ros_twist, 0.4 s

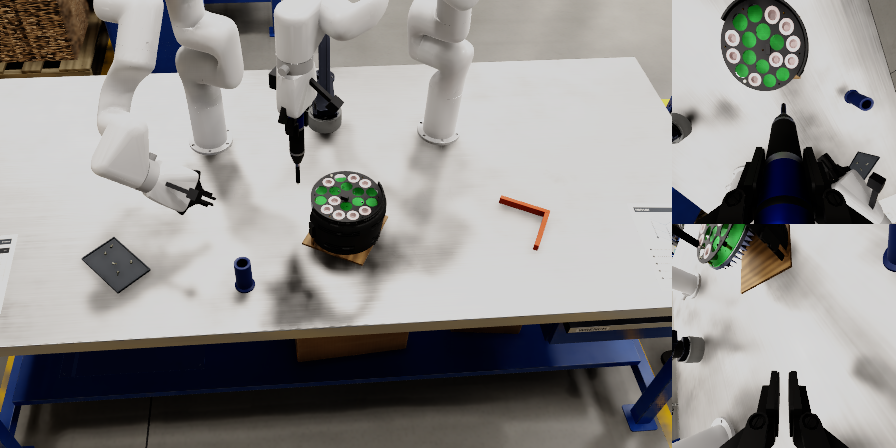R 404 -320 126, -17 70 -69, 69 -42 -60, 8. L 397 -91 347, 0 0 -100, 85 -53 0, 34. Camera 1558 -116 1337, -65 7 -75, 8 100 2

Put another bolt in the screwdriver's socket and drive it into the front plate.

right_twist: {linear: {x: 0.051, y: -0.125, z: -0.030}, angular: {x: -0.50, y: 0.75, z: -0.99}}
right_gripper: {position: 0.009}
left_twist: {linear: {x: 0.105, y: 0.173, z: -0.005}, angular: {x: -0.01, y: 0.01, z: -0.89}}
left_gripper: {position: 0.000}
